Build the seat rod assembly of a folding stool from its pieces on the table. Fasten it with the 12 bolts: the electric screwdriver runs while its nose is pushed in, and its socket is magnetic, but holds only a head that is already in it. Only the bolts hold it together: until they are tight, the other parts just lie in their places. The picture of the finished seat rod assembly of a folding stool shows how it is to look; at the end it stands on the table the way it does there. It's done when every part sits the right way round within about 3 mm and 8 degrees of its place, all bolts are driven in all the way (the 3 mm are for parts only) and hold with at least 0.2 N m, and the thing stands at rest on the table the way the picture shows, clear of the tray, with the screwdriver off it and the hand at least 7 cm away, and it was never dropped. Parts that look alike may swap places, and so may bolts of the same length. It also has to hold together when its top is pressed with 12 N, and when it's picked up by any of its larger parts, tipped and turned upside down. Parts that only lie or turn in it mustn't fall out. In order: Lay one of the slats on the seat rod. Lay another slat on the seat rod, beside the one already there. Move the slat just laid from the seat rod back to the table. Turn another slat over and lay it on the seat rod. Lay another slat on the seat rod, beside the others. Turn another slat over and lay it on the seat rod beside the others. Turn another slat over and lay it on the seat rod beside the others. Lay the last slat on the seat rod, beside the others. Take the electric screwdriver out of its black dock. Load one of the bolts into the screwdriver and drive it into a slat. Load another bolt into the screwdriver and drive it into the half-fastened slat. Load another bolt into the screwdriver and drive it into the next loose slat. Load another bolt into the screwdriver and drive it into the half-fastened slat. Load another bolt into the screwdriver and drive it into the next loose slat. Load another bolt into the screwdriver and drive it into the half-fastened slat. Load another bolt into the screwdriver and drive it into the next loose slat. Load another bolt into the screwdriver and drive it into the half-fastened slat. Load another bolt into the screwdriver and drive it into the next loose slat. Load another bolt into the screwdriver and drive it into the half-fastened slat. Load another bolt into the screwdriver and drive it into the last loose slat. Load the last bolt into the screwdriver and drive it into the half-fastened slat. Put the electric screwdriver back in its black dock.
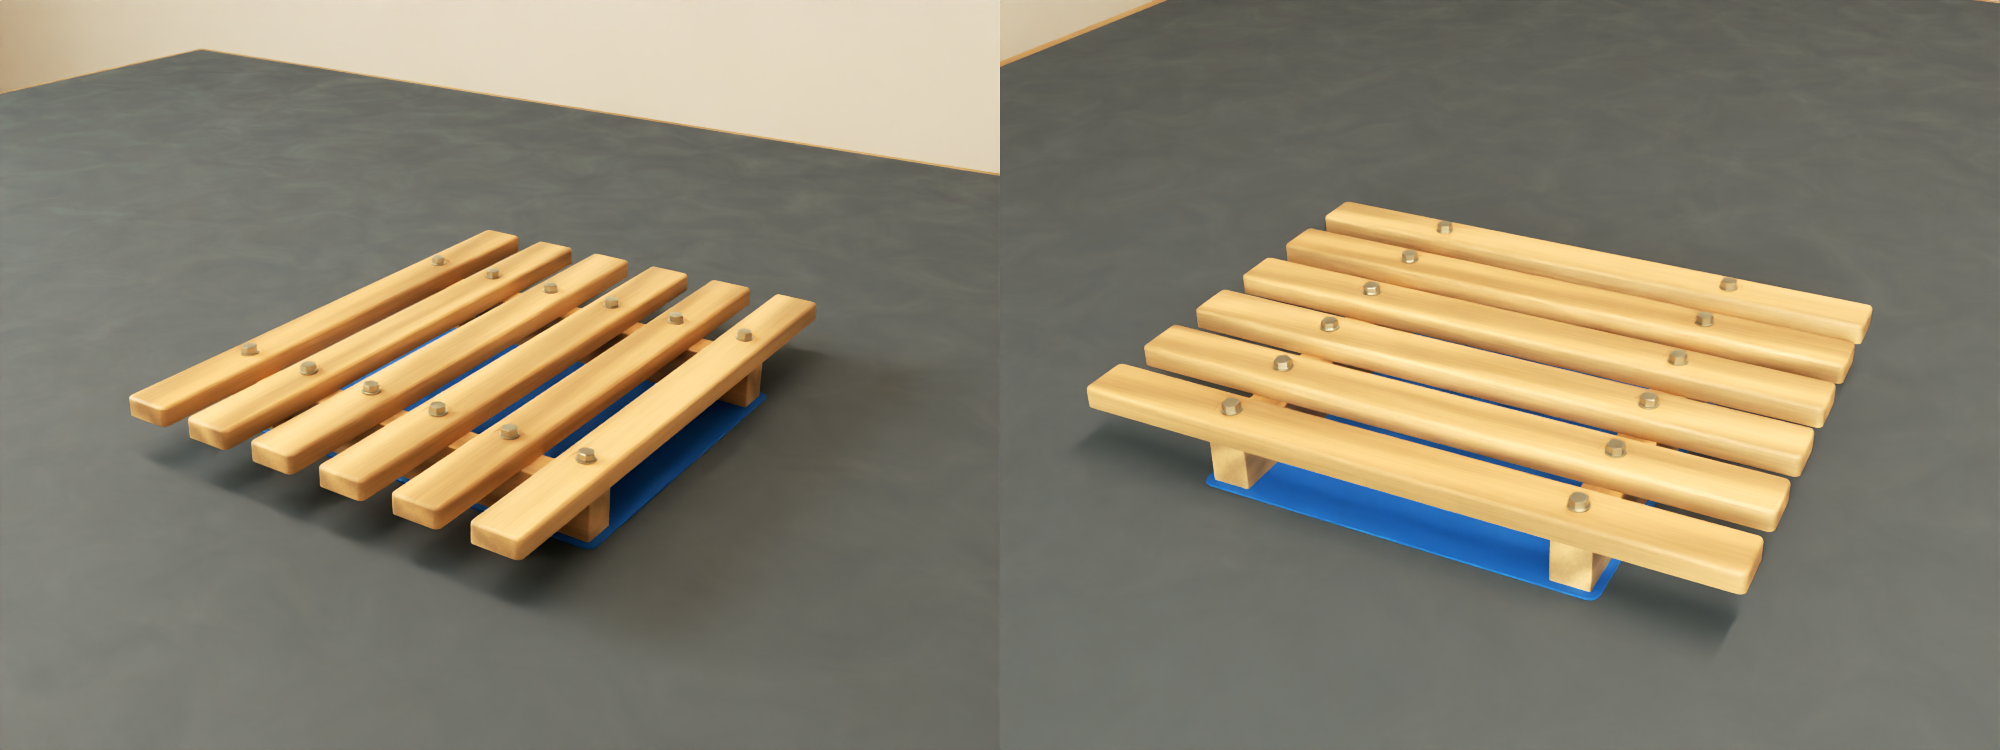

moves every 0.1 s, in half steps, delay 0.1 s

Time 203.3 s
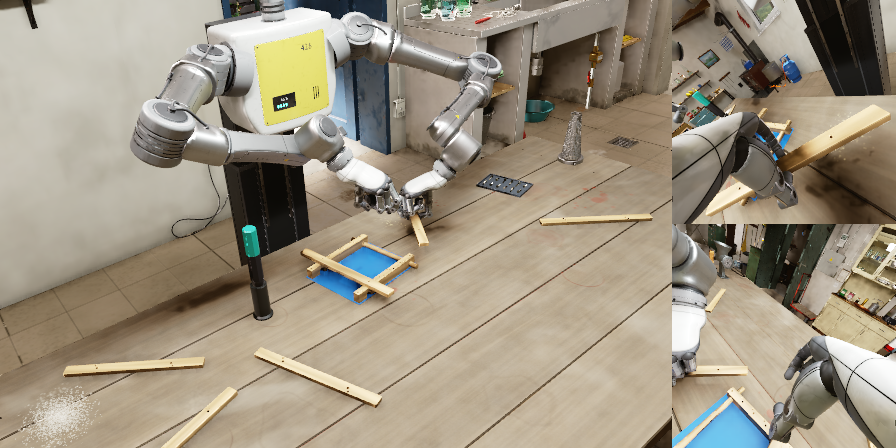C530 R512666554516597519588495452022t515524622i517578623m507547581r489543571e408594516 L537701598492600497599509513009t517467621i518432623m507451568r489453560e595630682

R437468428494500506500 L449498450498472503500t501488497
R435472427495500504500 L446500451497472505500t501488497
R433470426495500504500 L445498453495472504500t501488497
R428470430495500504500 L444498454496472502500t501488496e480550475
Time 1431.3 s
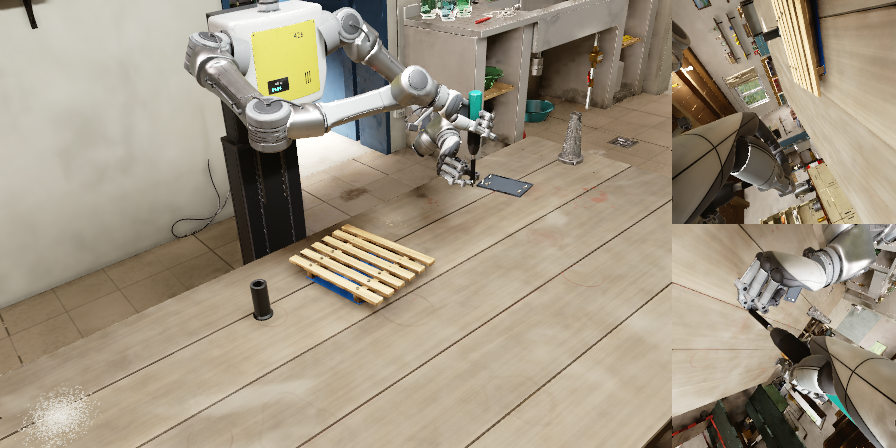C530 R586636584577533445536548580000t525583620i525578591m506549578r488546576e453615573 L576670594563528428576499565000t519456622i520443623m507452568r489453560e565665734

Lt500491495
Lt500491496
Lt500491496
Lt500491495
Lt500491495
Lt500491495
Lt500491496
Lt500491496
Lt500491495
Lt500491495
Lt500491495
Lt500491496
Lt500491496
Lt500491495
Lt500491495
Lt500491495
Lt500491496
Lt500491496
Lt500491495
Lt500491495
Lt500491495
Lt500491496
Lt500491496
Lt500491495
Lt500491495
Lt500491495
Lt500491496
Lt500491496
Lt500491495
Lt500491495
Lt500491495i501505497
Lt500491496
Lt500491496
Lt500492496
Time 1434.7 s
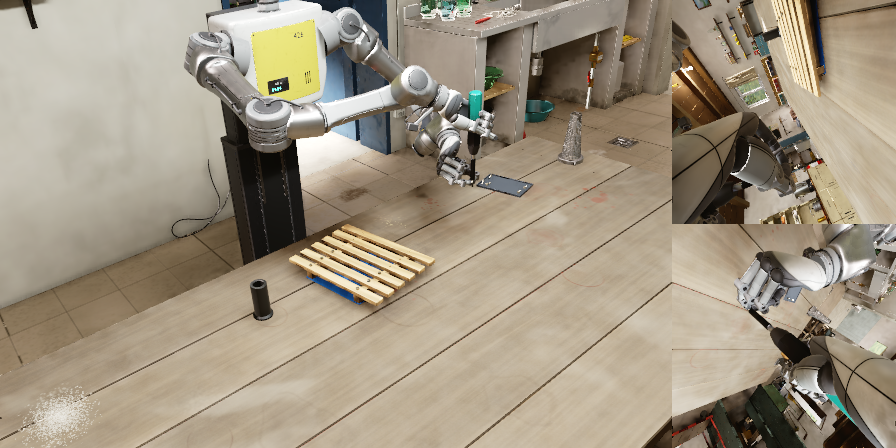C530 R586636584577533445536548580000t525583620i525578591m506549578r488546576e453615573 L576670594563528428576499565000t519456622i520443623m507452568r489453560e565665734

Lt500492496
Lt500492496
Lt500492496
Lt500492496
Lt500492496
Lt500492496
Lt500492496
Lt500492496
Lt500492496
Lt500492496
Lt500492496
Lt500492496
L497498501t500495498i501503499
L497500501t500499500i500501500
Lt500501500i500499500
L497502501
L496502502i500500499
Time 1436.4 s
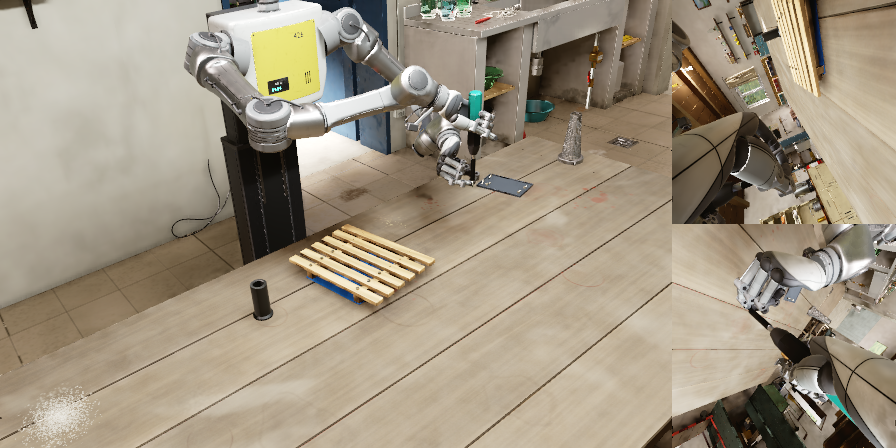C530 R586636584577532445536548580000t525583620i525578591m506549578r488546576e453615573 L576670594563528428576499565000t519456622i520442623m507452568r489453560e565665734

L495500504
Lt499503500i499497500
L496498502t499507500i499492501m500500502r500501503
Li499492501m500503505r500501505
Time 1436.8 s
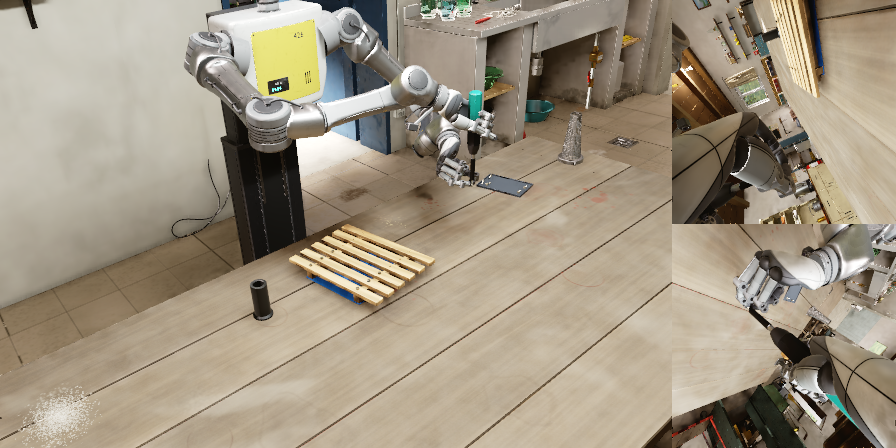C530 R586636584577533446536548580000t525583620i525578591m506549578r488546576e453615573 L576671594563528428576499565000t518457622i519441622m507452568r489453560e565665734

Li499495501m500501509r500501506
Lt500502501m500501508r500501506
Lm500499507r500501505
Lm500500502r500502504
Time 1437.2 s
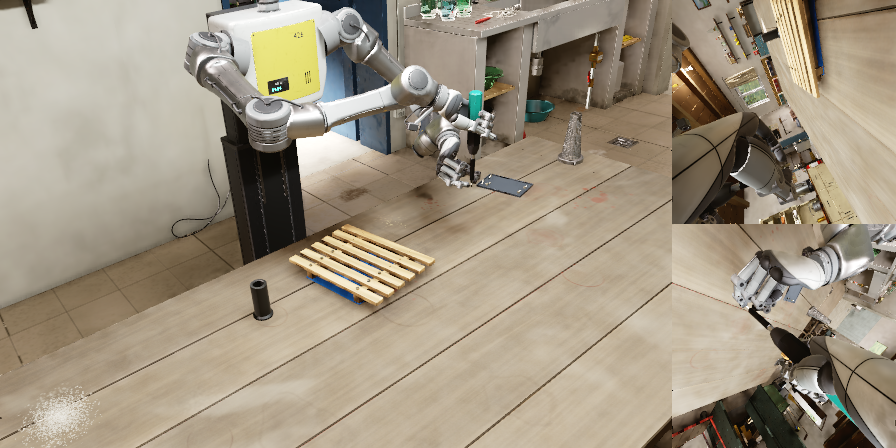C530 R586636584577533446536548580000t525583620i525578591m506549578r488546576e453615573 L576671594563528428576499565004t517463622i518434623m507454576r489455567e565665734

Lm500500502
R496496500500500500500 Lm500500502
Lr500500501
Lm500499501
R496496502
